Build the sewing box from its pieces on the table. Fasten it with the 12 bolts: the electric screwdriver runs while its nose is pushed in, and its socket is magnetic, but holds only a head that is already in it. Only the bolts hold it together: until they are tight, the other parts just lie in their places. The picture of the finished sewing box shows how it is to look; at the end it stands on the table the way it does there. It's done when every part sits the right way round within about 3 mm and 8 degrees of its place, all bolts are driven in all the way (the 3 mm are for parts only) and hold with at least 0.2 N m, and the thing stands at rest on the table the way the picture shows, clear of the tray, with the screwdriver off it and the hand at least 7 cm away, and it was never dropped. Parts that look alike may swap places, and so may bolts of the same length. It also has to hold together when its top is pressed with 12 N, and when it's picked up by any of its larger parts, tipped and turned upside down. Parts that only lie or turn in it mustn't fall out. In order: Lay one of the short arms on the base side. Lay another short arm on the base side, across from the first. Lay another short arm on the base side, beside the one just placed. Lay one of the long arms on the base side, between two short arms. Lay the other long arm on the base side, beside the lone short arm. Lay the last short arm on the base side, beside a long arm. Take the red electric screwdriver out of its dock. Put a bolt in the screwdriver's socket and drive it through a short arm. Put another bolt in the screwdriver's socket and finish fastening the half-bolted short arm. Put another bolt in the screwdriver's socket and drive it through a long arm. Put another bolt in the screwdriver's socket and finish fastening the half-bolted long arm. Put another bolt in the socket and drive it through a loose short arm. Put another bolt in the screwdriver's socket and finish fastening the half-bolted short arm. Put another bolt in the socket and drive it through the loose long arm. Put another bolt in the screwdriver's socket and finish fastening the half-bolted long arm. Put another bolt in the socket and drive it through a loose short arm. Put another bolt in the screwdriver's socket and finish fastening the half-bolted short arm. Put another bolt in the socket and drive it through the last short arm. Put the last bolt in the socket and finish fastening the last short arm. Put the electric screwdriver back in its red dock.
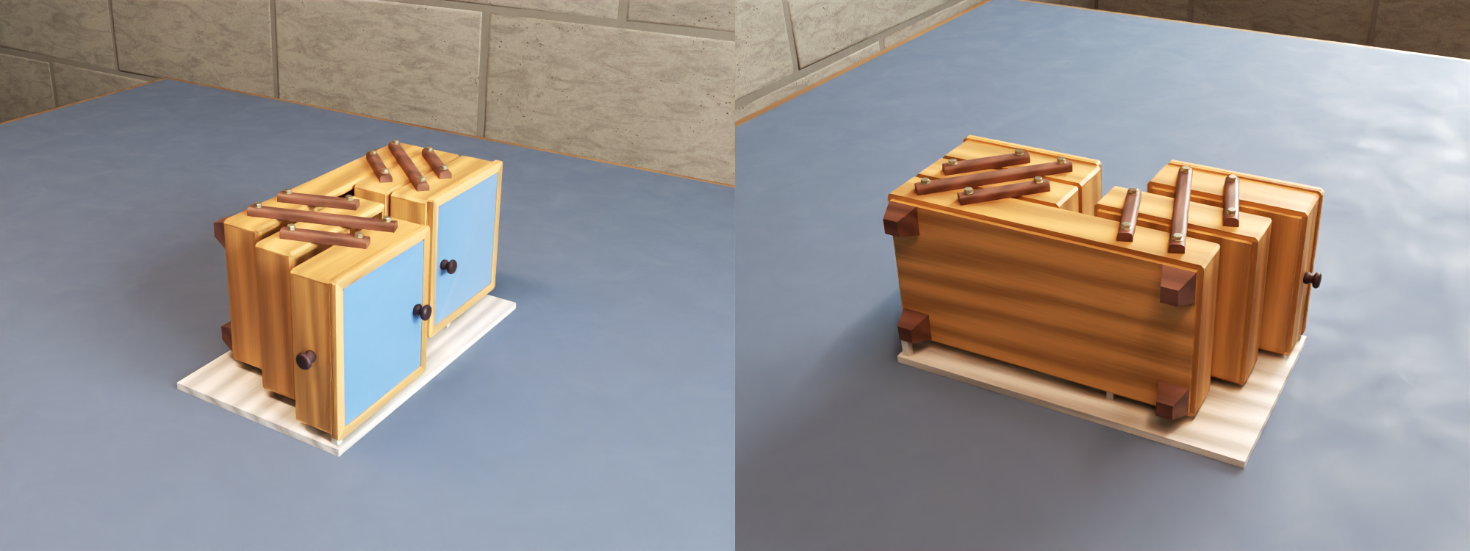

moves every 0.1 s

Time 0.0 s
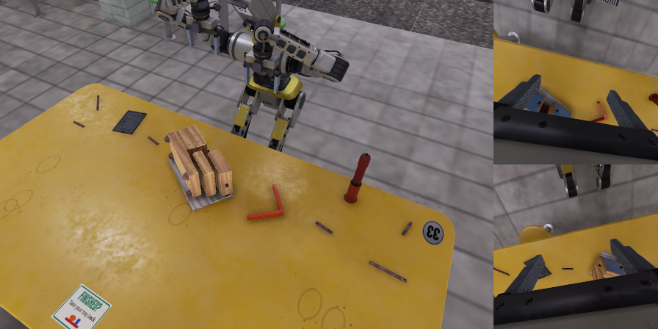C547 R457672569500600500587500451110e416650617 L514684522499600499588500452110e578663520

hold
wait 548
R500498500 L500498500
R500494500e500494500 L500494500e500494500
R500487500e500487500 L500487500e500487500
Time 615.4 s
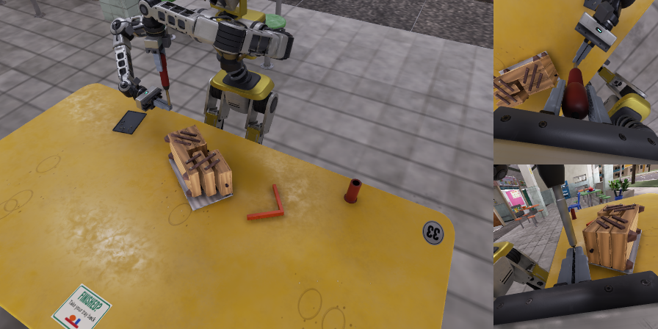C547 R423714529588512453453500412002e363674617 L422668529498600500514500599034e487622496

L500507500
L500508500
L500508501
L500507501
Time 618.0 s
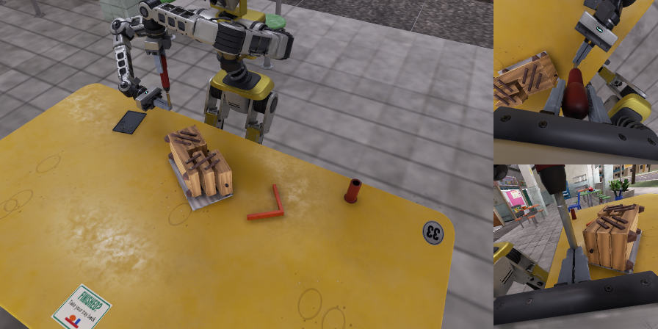C547 R423713529588511453453500412001e363673617 L422669529499600500514500599034e486623495

hold
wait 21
R500500500500500500515
R500500500500500500513
hold
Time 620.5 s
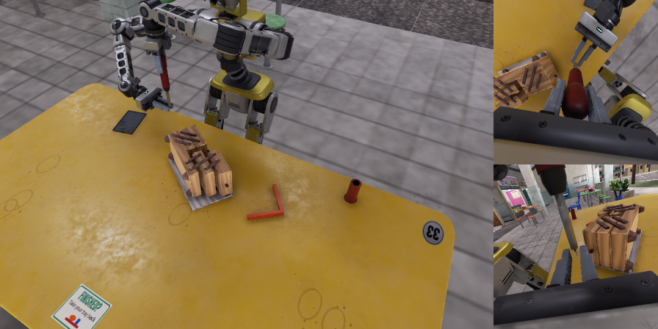C547 R423713529588511453453500412014e363673617 L422669529498600500514500599034e486623495

hold
R500500500 L500499500
hold
R499500501
R496500502 L500497501
R492501504501500500500 L499494501
R486502507503501501500 L499491500
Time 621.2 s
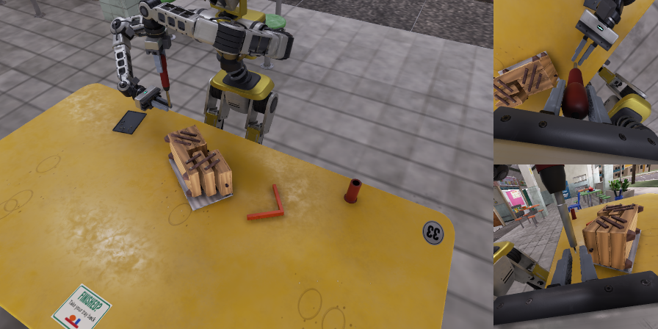C547 R421713530588512453453501412014e363673618 L422668530498600500514500599034e486622496

R480504509507502502500 L501489497
R476507509514503505500 L506489491
R474510508520504506500 L511492482
R473512506525506508500 L517496472
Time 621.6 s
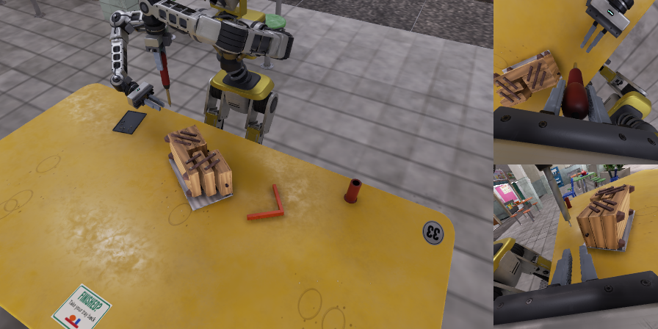C547 R412716533584526453449514415014e363667622 L424665526498600500514501599034e489621494

R473514505527507509500 L521499464e528501482
R474514504527508509500 L524500460
R474513505526510509500 L524500460
R473511505525512509500 L523500460
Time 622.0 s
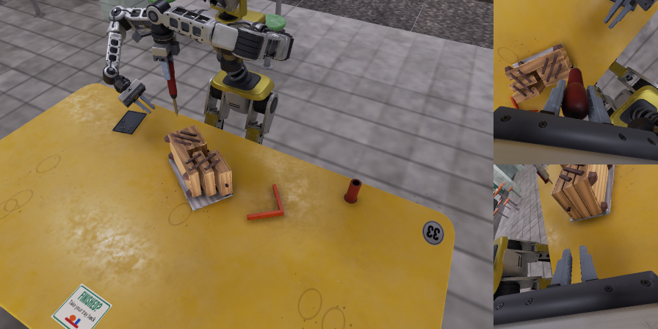C547 R400722535574554459436537433014e363663624 L434665509498600500514500599034e502623486

R473511505524513510500 L523501459
R472511505524514511500 L524501457
R472511506523515511500 L524501456
R472511506521517512500 L524501458
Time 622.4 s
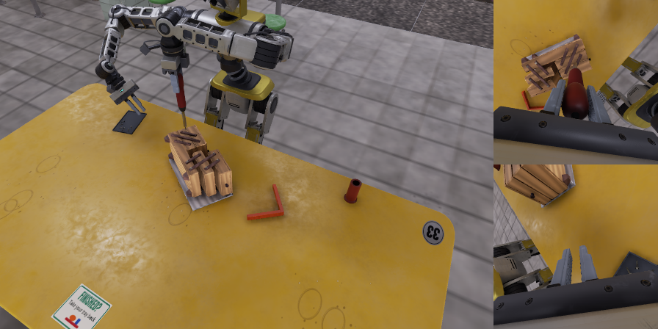C547 R388727538557576469419545462014e363662623 L444666491499600500514500599034e514626479

R472511506520518513500 L524500460
R472510506519518513500 L524500460
R472510506518519513494e497499491 L522502461
R471510506516520514500 L519504467
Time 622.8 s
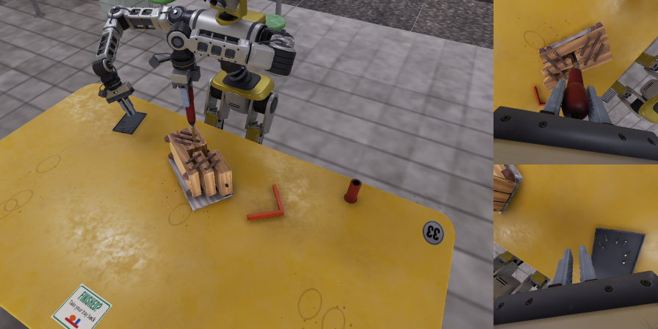C547 R376731540533592481406534497006e362662621 L454666474499600500514500599034e525630476

R471510507515520515500 L515504476
R471510507514520516500 L509504487
R473510506512519515500 L504503494
R479511505509516512500 L501501498
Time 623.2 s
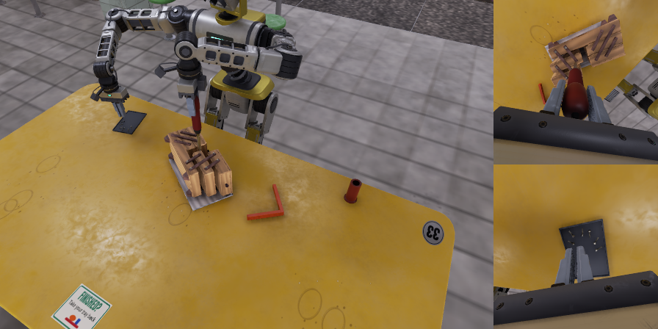C547 R364736543508600494405510530006e361663616 L459669467499600500514500599034e528632475

R486511504506511508500
R493510502503505504500
R497507501502502502500
hold
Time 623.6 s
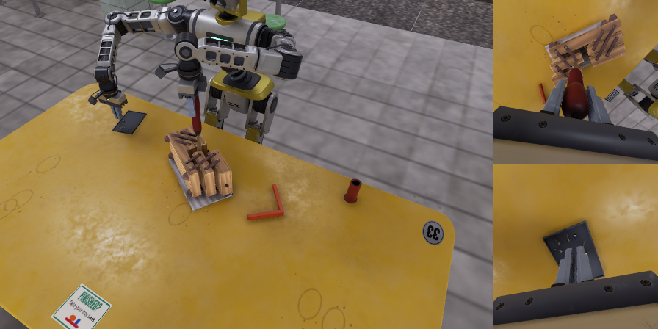C547 R360740544500600500408500540006e360665614 L459669467499600500514500599034e529632475

R500501500
hold
hold
hold
hold
hold
hold
hold
L500499500
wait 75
R500500500500501500500
R501500500500504500500 L499500500
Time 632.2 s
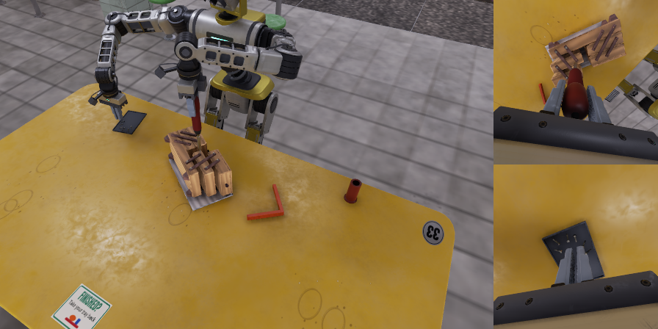C547 R360740544500600500409500541006e360665614 L458669467499600500514500599034e528632475

R502500500500510500500 L498501500
R503499500500517500500 L497502501
R504499499500522500500 L497503501
R505498499500526500500 L497503501
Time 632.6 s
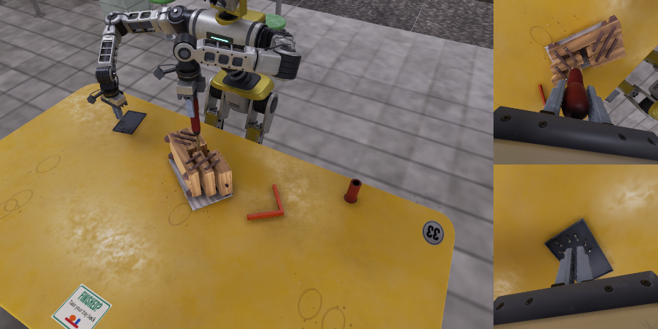C547 R361740544500600500420500560006e360665613 L457670467499600500514500599034e528632475

R506498499500528500500 L498503501
R506498499500529500500 L499503501
R506498499500529500500e499497499 L500503500
R506498499500528500500 L501502500
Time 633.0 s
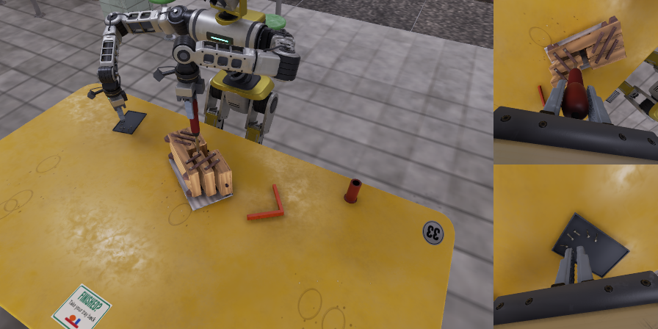C547 R363739543500600500452500588006e360665613 L457672467499600500514500599034e527633475

R505498499500528500500 L501501500
R506498499500529500500 L500500500
R506498499500529500500 L499501500
R506499499500529500500 L500502501
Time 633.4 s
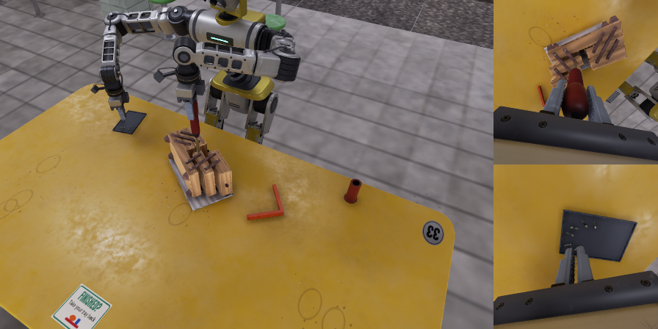C547 R366738543500600500492500600006e360665613 L457672467499600500514500599034e527634475

R506499500500528500500 L500501501
R506498500500528500500 L500500500
R506498500500528500503 L500500500
R506498499500529500500
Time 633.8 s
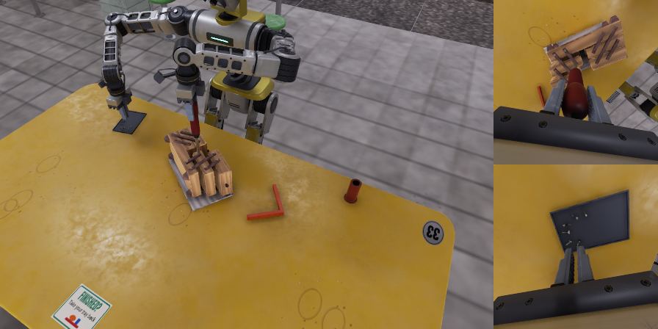C547 R368737543500600500533500594008e360666613 L457673467499600500514500599034e527634475

R506498499500529500500 L500500500
R506499499500528500500
R505501499500525500500
R504505500500520500500
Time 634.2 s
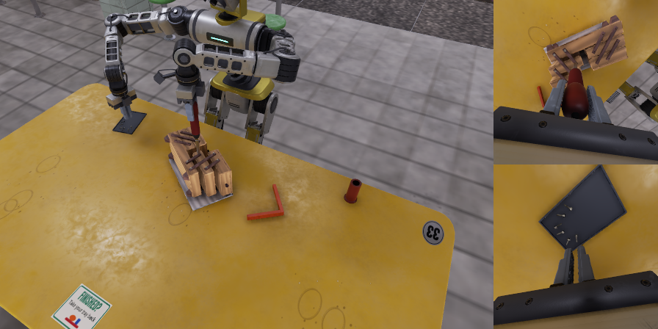C547 R371737542500600500568500573008e360666612 L457674467499600500514500599034e527634475

R503507500500514500500
R502507500500507500500
R500506500500503500500
hold
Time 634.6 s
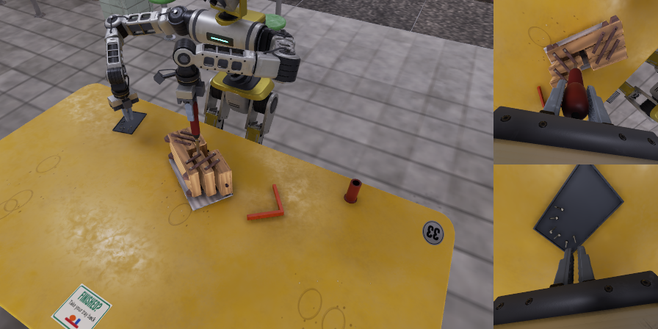C547 R372740542500600500577500563008e360668612 L457674467499600500514500599034e527634475

hold
R500500500
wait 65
R500501500 L500500501
R499504501 L500501501
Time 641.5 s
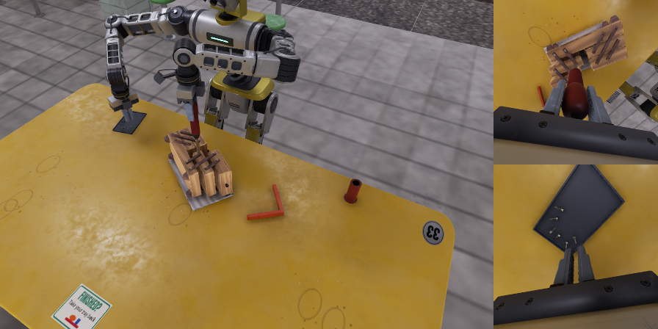C547 R371741542500600500578500563008e360668611 L457674467499600500514501599034e527634475

R497509504 L500503500
R495515506 L500505500
R495518506 L500506500
R496519505e500501499 L500508500
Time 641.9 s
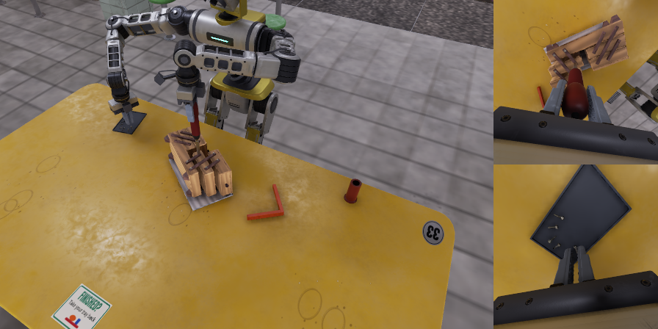C547 R370747545500600500578500563008e361669612 L457675467499600499514501599034e528635475

R497516503 L499508500
R498512501 L499507500
R500509501
R500505500 L500507499
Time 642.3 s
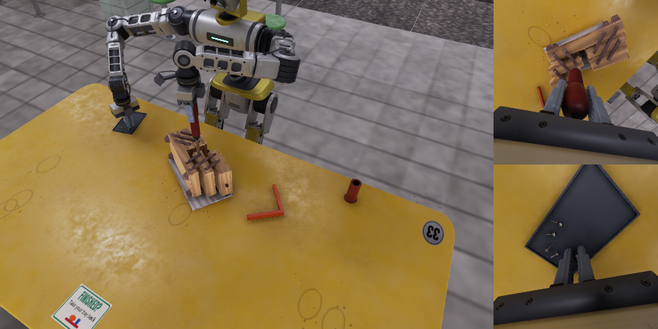C547 R369752546500600500577500563008e361669612 L457675467499600499514501599034e527635475

R500503499
hold
hold
R499500500500500500503
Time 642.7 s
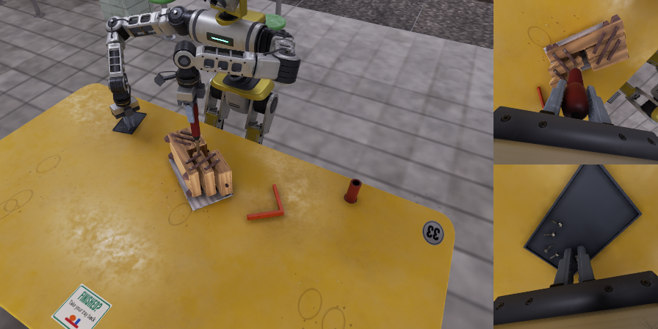C547 R369752545500600500577500563008e361670611 L457675467499600500514501599034e528635475

R499500500500500500503
R500500499500500500495
R500500499
hold
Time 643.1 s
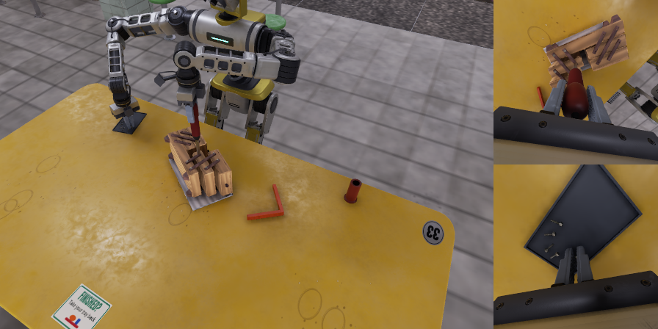C547 R369752545500600500577500563006e361670611 L457675467499600500514501599034e528635475

L499507500
hold
hold
hold
